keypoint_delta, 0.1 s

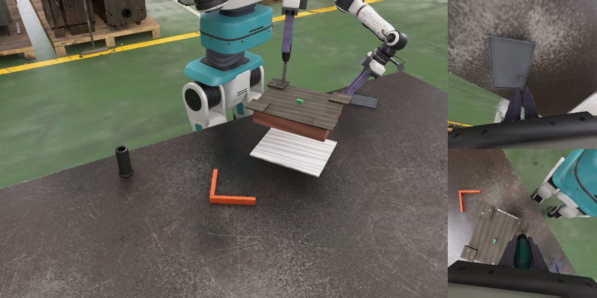R 198 478 1203, -3 100 1, 22 0 98, 27. L 500 758 1411, -50 86 5, -11 -1 -99, 8. Base. Camera 802, 0 59 81, 100 0 0

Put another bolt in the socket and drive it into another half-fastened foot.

R499502500507500525493500473 L500500500500501495501501504 B500500500
